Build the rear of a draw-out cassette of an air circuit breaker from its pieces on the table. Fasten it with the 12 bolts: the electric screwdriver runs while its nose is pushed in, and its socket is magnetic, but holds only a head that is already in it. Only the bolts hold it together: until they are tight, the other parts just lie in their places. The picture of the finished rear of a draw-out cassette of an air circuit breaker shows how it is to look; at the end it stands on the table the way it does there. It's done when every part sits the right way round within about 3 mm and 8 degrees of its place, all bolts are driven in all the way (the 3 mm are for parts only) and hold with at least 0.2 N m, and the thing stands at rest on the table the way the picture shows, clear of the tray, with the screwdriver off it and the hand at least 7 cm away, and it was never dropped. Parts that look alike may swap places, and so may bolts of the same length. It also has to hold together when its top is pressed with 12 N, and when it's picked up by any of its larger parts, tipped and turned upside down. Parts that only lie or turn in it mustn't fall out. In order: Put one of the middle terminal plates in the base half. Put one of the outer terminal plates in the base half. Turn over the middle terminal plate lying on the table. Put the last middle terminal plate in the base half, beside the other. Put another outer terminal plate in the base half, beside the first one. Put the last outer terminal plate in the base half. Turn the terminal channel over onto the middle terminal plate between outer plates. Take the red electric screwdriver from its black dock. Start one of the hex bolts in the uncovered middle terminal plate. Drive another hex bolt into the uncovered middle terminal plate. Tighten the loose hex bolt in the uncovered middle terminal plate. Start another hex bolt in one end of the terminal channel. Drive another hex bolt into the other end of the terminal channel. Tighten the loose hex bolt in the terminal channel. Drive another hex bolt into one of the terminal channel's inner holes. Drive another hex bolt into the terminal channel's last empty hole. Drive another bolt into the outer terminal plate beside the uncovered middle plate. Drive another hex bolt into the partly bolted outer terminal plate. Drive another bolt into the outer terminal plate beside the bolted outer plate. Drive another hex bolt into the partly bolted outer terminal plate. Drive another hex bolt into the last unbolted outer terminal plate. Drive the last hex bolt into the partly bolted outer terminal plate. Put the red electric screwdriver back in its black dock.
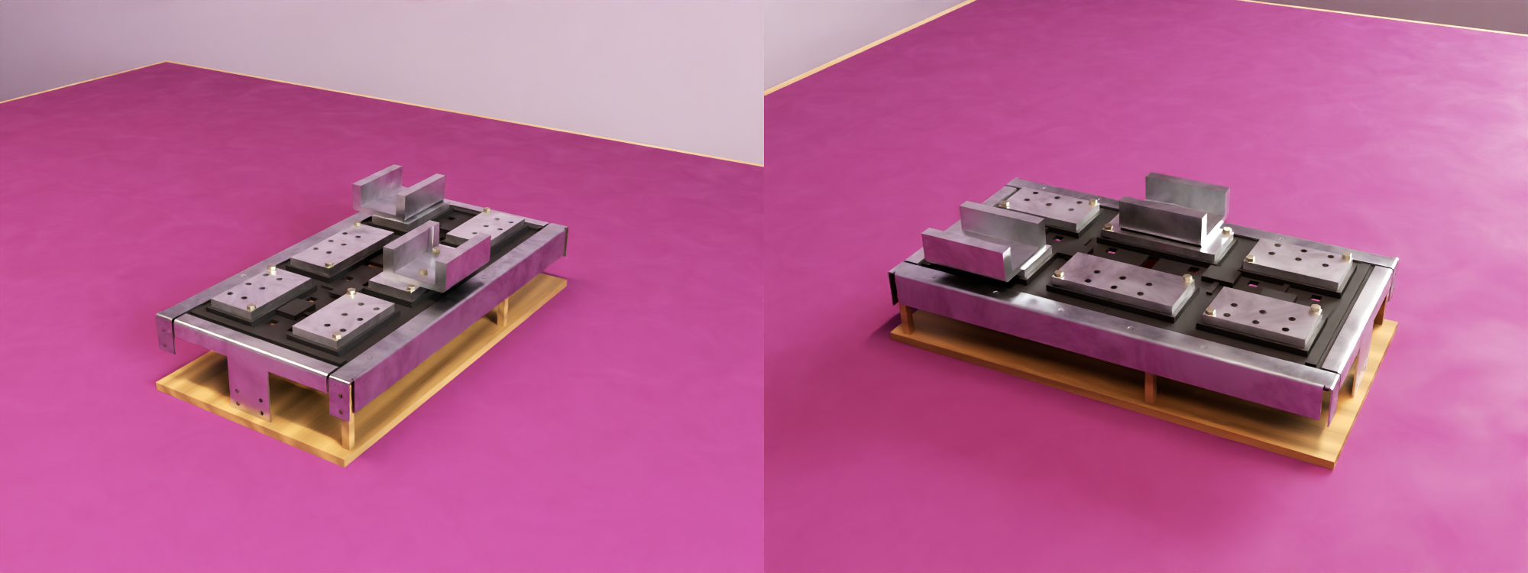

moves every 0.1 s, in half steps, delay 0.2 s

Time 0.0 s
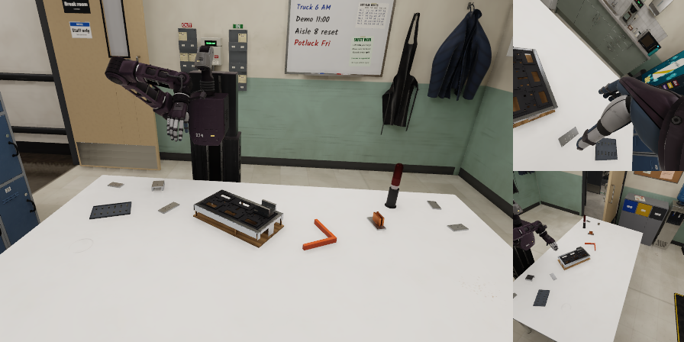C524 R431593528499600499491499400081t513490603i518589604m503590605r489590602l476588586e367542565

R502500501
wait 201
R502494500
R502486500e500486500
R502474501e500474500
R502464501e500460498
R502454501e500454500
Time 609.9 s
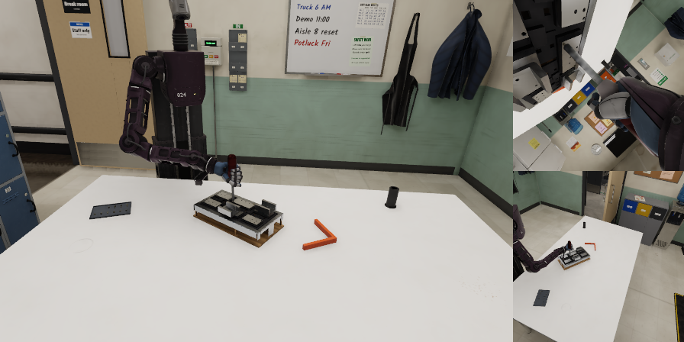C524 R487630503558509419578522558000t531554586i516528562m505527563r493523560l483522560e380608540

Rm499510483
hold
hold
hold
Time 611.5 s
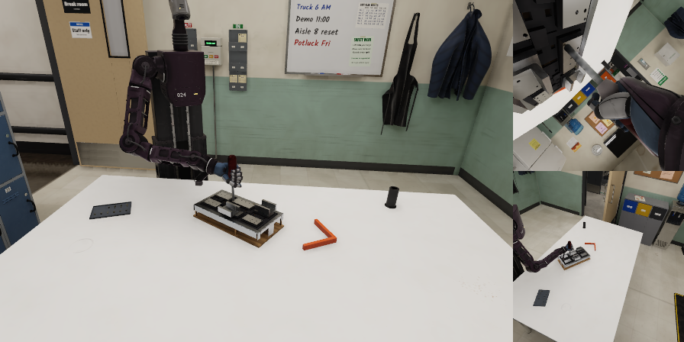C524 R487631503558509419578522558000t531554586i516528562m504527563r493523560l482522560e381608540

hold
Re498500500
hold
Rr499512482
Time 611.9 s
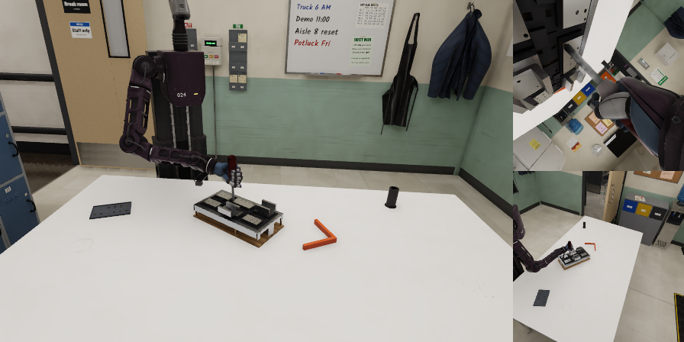C524 R487631503558509419578522558000t531554586i516528562m505527563r493523560l482522560e381608540

Rm500510483l499512478
R500506500
hold
hold
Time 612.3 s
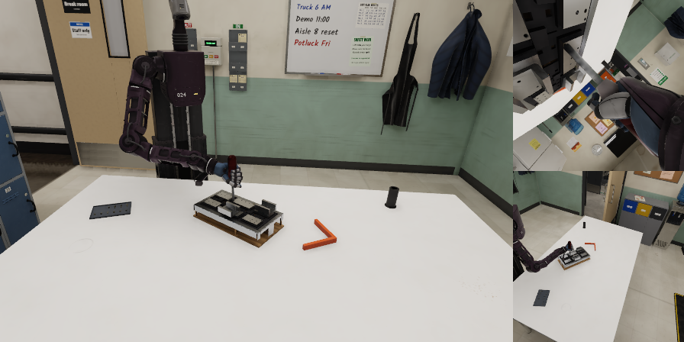C524 R487631503558509419578522558000t531554586i516528562m505527563r493523560l482522560e380608539

hold
hold
Rm499510483
hold
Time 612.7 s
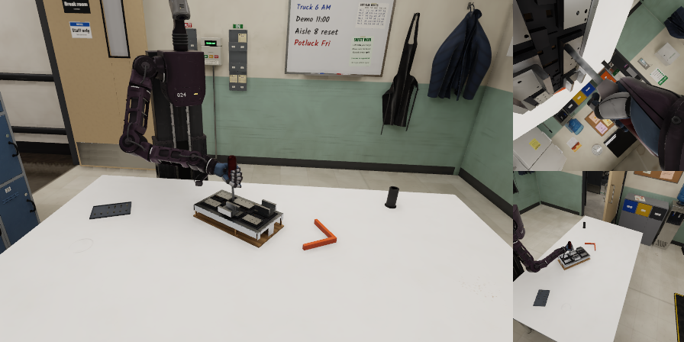C524 R487631503558509419578521558000t531554586i516528562m505527563r493523560l483522560e381608539

R500506500
hold
hold
hold
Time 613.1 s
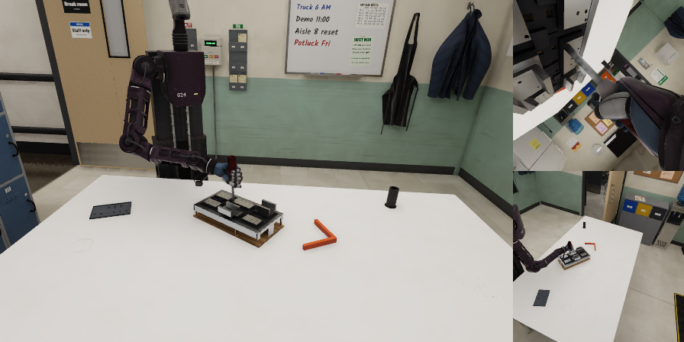C524 R487631503558509419578521558000t531554586i516528562m504527563r493523560l483522560e381608539

Rm500510483
hold
R500506500
hold
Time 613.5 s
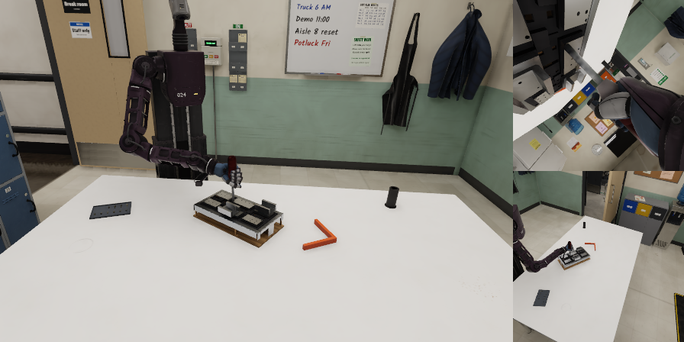C524 R487632503558509419578521558000t531554586i516528562m504527563r493523560l483522560e381608539

hold
hold
hold
R500506500l498512478
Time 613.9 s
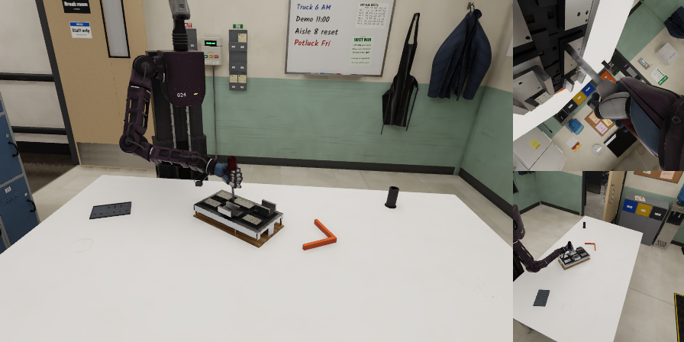C524 R487632503558509419578521558000t531554586i516528562m504527563r493523560l483522560e381608539

Rt497509494
hold
Rm501509483
hold
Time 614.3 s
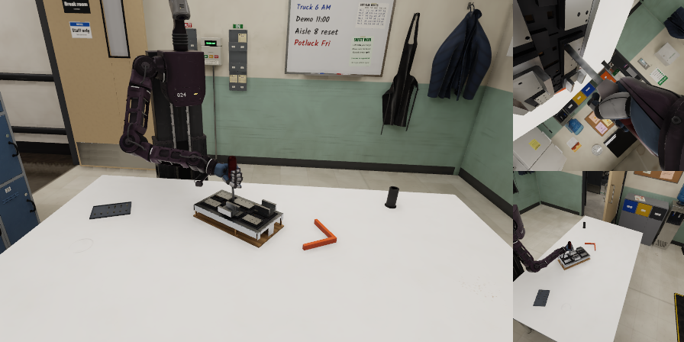C524 R487632503558509419578521558000t531554586i516528563m504527563r493523560l482522560e381608539

hold
hold
hold
Rm500509483e498498499
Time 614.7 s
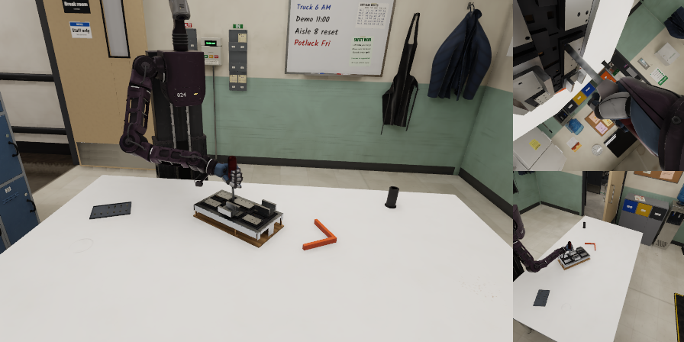C524 R487632503558509419578521558000t530554586i516528563m505527563r493523560l482522560e381608539

hold
Rl499512478
R500504500
R500500500
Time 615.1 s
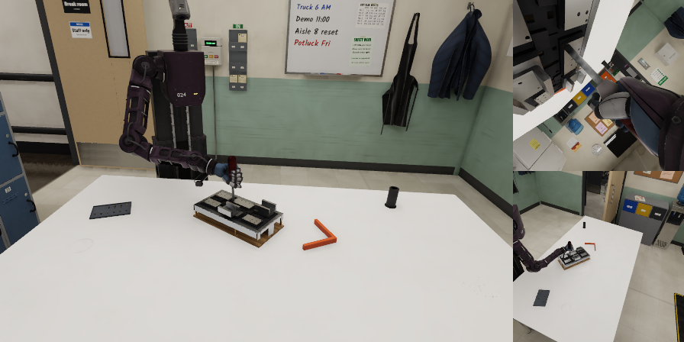C524 R487632503558509419578521558000t530554586i516528563m505527563r493523560l482522560e381607539

R500498500
R500496500
R500494500r498511481
R500490502
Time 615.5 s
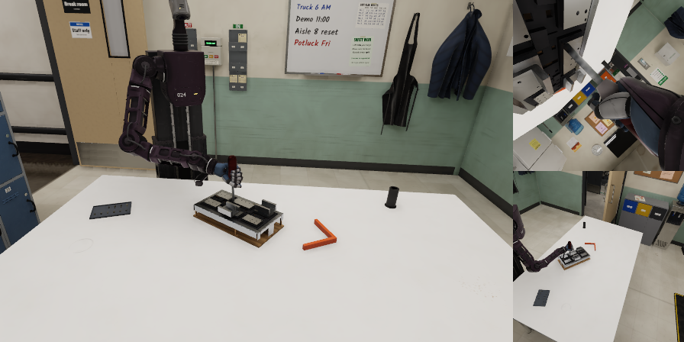C524 R487631503558509419578522558000t530554586i516528563m505527563r493523560l483522560e380607538

R500482502m499509483
R500476502
R500482500
R500486500
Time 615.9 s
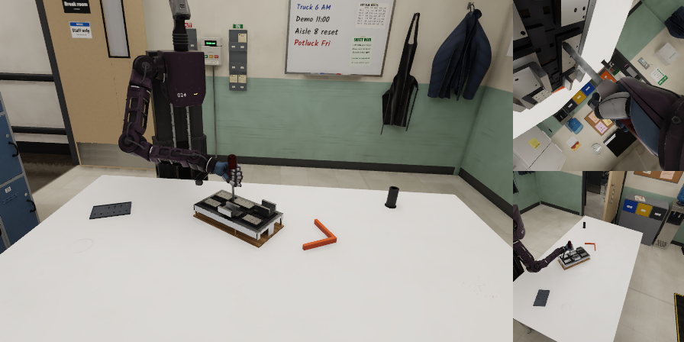C524 R487630503558508419579522558000t530554586i516528563m505527563r492523560l483522560e380607538

Rt498509494r499512481
Rm500509483
hold
hold
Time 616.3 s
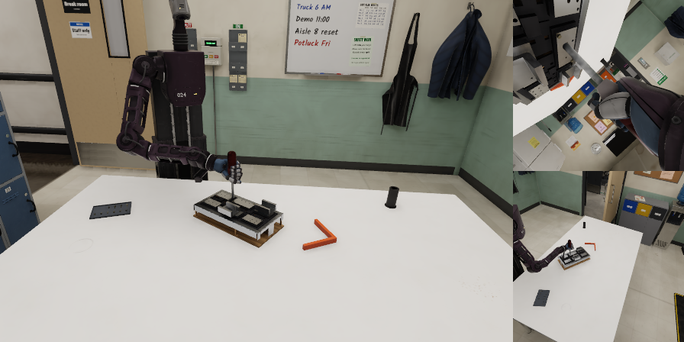C524 R487627503558508419579522558000t530554586i516528563m504527563r493523560l483522560e379606536

hold
hold
R502498501
hold
hold
hold
Rl498512479
hold
hold
hold
hold
Rm501509482
hold
hold
hold
hold
Rm500509482
Rr499512481
hold
hold
hold
hold
Rm499509483
hold
hold
hold
hold
hold
Rl499512478
hold
hold
hold
Rm500509482
hold
hold
hold
hold
hold
hold
Rt497509495l498512479
hold
hold
hold
hold
hold
hold
Rm501509483
hold
hold
hold
Rm500509483l499512479
hold
hold
Rt498509494i502510481
hold
Rm499509483
hold
Rr498511481
hold
hold
Rl498512479
hold
hold
hold
Rm500509483
hold
hold
hold
Rr499512481
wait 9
R500492502i501510482
R500484502m501509483
R506476501
R512472499l499512479
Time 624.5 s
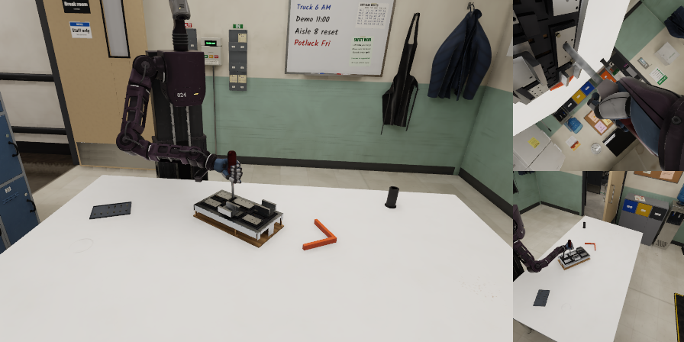C524 R487626503558508419579522558000t531554586i516528562m505527563r493523560l482522560e379606536

R524476498
R538486497m500509483
R552494492
R561496488
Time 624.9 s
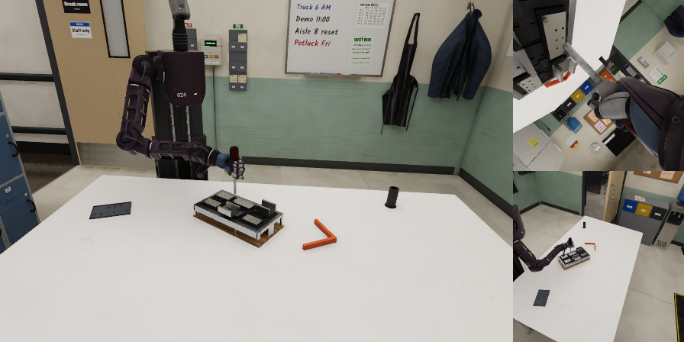C524 R490622502558508419579522558000t531554586i516528562m505527563r493523560l483522560e381603533

R561500488t497509494
R553502489
R539506493
R528512495m499509483
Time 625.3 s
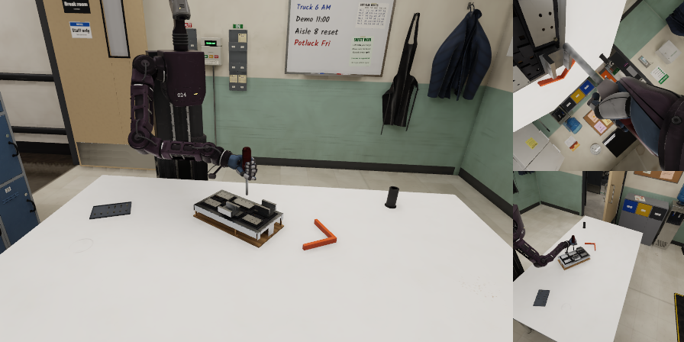C524 R502622499557508419579522558000t531554586i516528563m505527563r493523560l483522560e392602532

R516516500
R509520502l498512479
R505522503
R501522504i502510481
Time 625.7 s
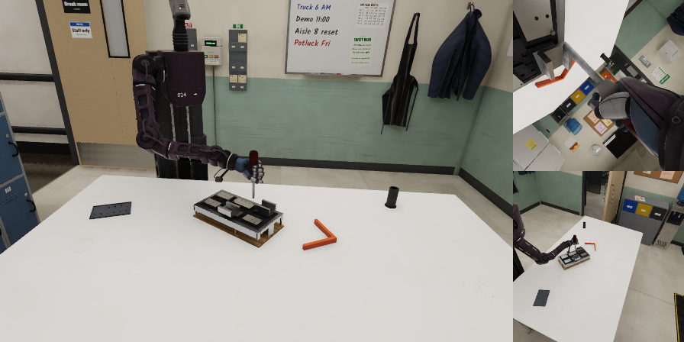C524 R507624498558508419579522558000t530554586i516528563m504527563r493523560l483522560e400602533

R501516504
hold
R500500502
Rm500509483
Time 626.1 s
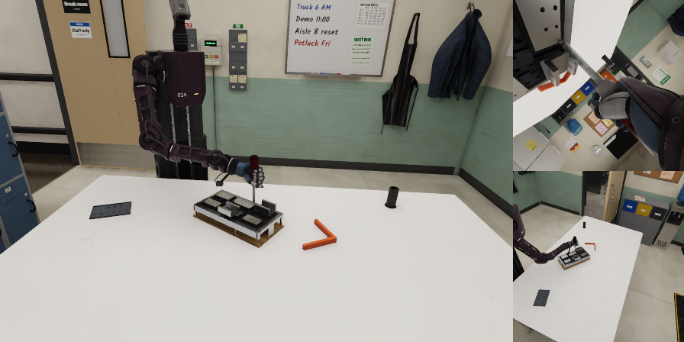C524 R507629498558508419579522558000t531554586i516528562m504527563r493523560l482522560e401604536

hold
Rr499512481
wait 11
R499500502
R499502502l499512479
R498504500
hold
R500500502
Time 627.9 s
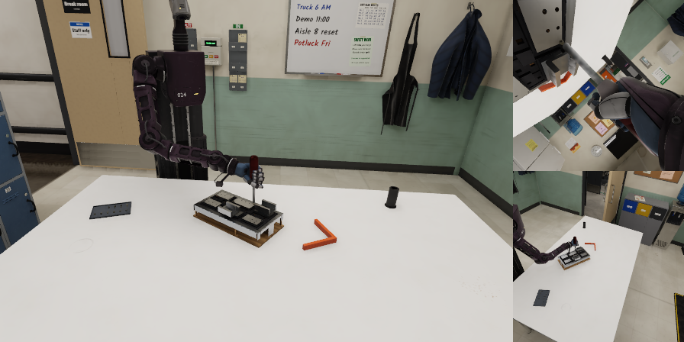C524 R507629498558508419579522558000t531554586i516528562m505527563r493523560l482522560e401604536

R503500503
hold
R503502503
Rm501509483l498512479
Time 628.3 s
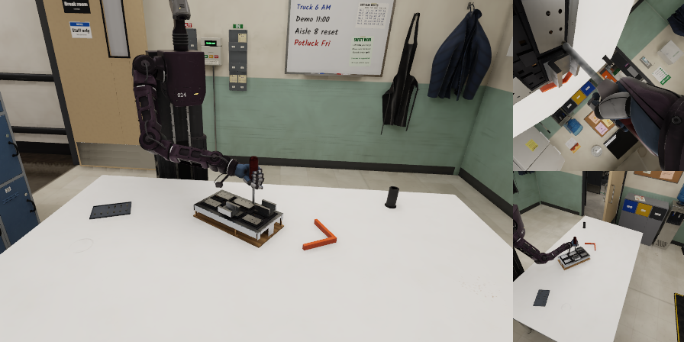C524 R507630498558508419579522558000t531554586i516528562m505527563r493523560l483522560e401604536

R501502504
Ri502510482
R500502502
Rm500509483
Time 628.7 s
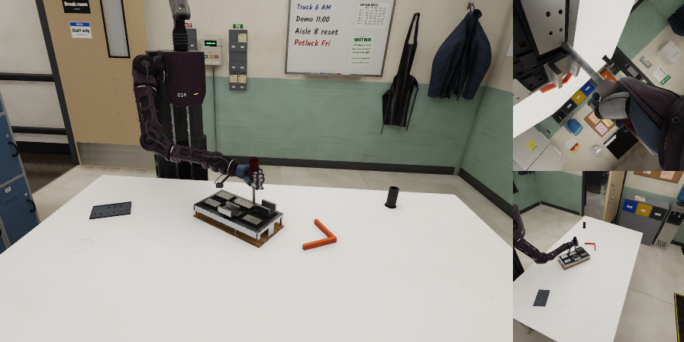C524 R507630498558508419579522558000t531554586i516528562m505527563r493523560l482522560e402604537

R500498502t498509495
hold
hold
Rt498509494
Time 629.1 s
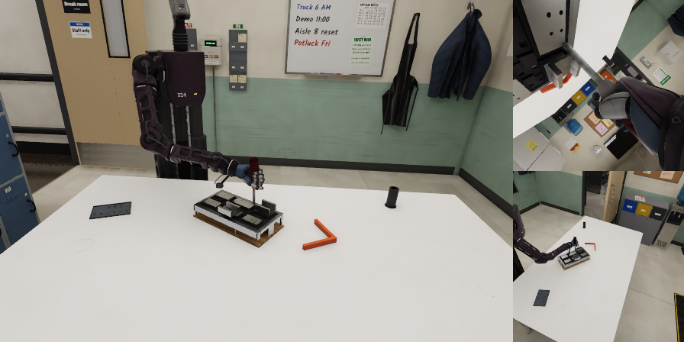C524 R507630498558509419579522558000t531554586i516528563m505527563r493523560l482522560e402604536

Rm499509483
hold
R501498504
hold
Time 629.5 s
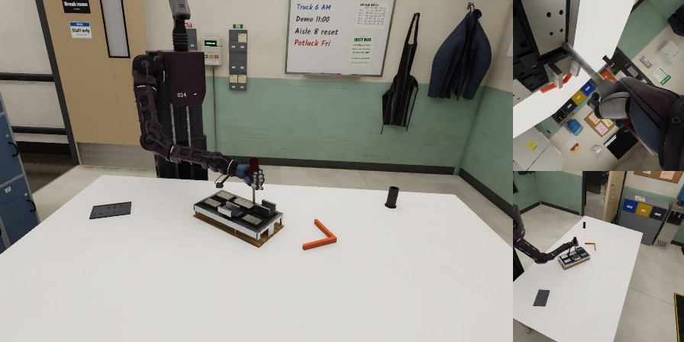C524 R507630498558509419579522558000t531554586i516528562m505527563r493523560l482522560e402604537

hold
hold
hold
hold
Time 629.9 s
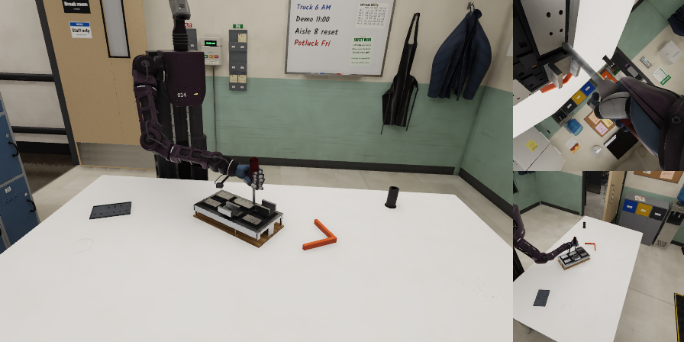C524 R507630498558508419579522558000t531554586i516528562m504527563r493523560l482522560e402604537

Rm500509483r498511481
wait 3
Rt497509494
R500502502
R500506502
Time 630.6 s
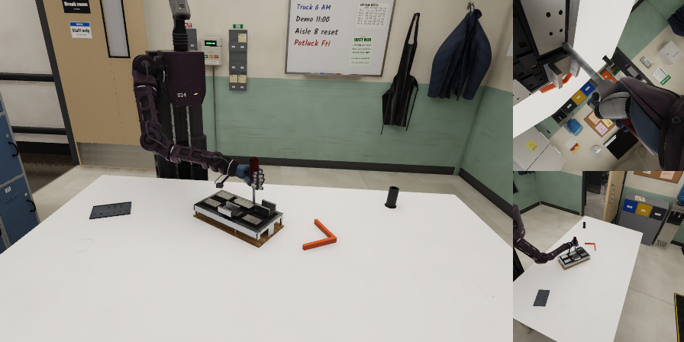C524 R507630498558508419579522558000t531554586i516528562m504527563r492523560l482522560e402604537

R500508502
R500508502
hold
hold
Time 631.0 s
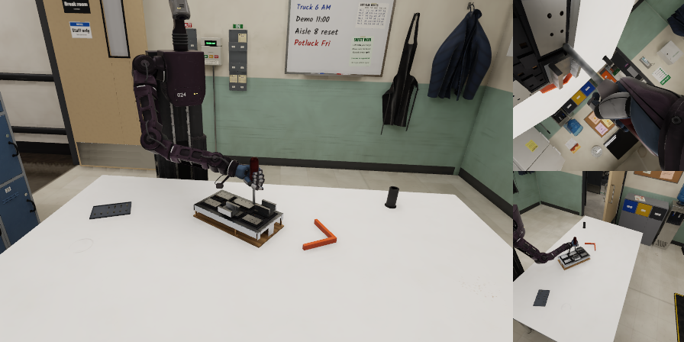C524 R507631498558509419578522558000t531554586i516528562m504527563r492523560l482522560e402604537

R499506502r499512481
hold
R499506504
hold
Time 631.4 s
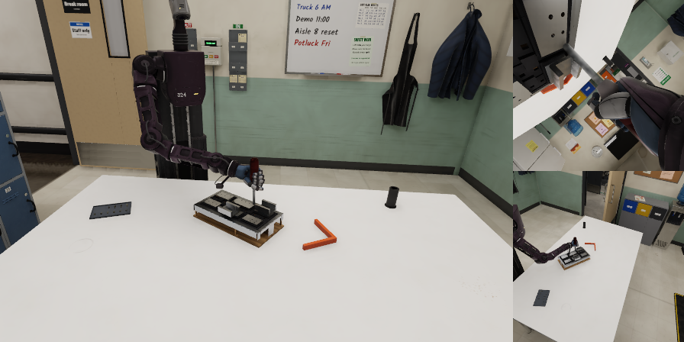C524 R507631498558509419578522558000t531554586i516528563m504527563r493523560l482522560e402604537

hold
R500506502
hold
hold
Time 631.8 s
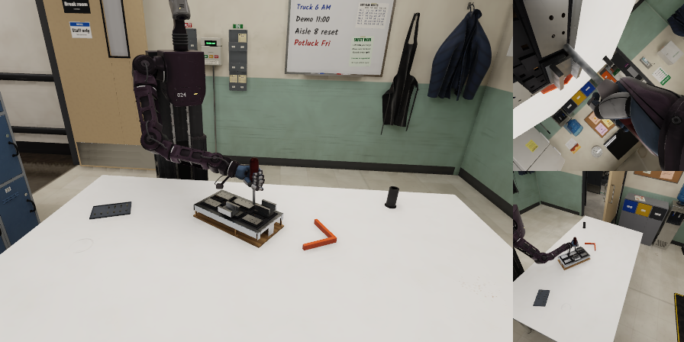C524 R507631498558509419578522558000t531554586i516528563m504527563r493523560l482522560e402604537

hold
Ri501510481m501509483
hold
Rl499512479
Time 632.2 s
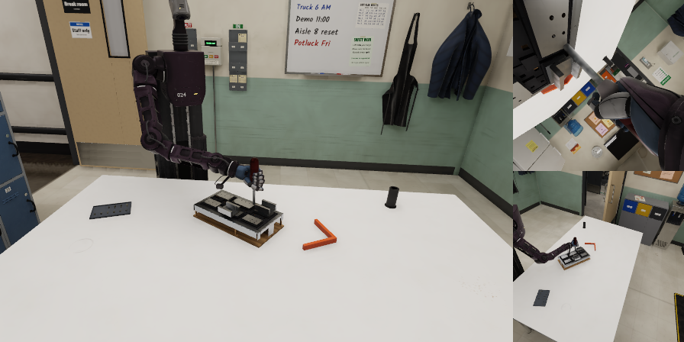C524 R507631498558509419578522558000t531554586i516528562m505527563r493523560l482522560e402604537

hold
R499506502m500509483
Rt497509495
hold
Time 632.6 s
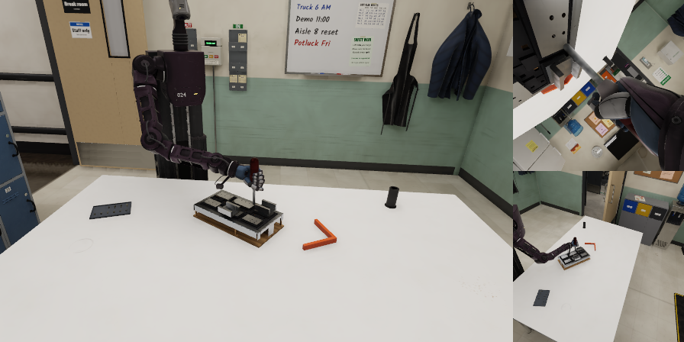C524 R507631498558509419578522558000t531554586i516528562m505527563r493523560l483522560e402604537

Rr499512482
R499508502
hold
hold
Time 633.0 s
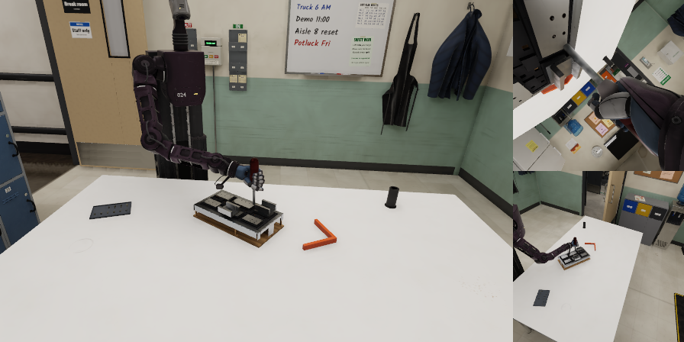C524 R507631498558509419578522558000t530554587i516528562m505527563r493523560l483522560e402604537

hold
hold
Ri502510481m499509483
R499506502500502500500
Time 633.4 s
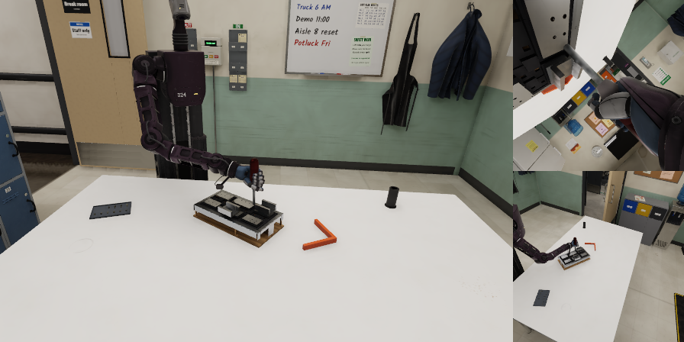C524 R507632498558509419578522558000t530554587i516528563m505527563r493523560l483522560e402604537

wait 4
Rm500509483
hold
Rr499511481
Rt498510493
Rl498512480
R499502502
R498500500m501509483
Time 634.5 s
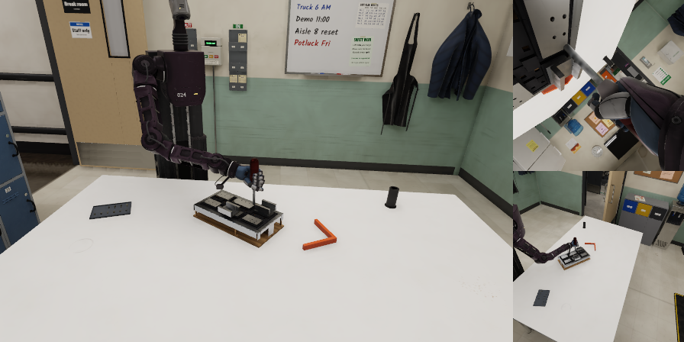C524 R507632498558509419579522558000t531554586i516528563m504527563r493523560l483522560e403605537

R499498502t498509494
R499496502
R499494502
R499488502
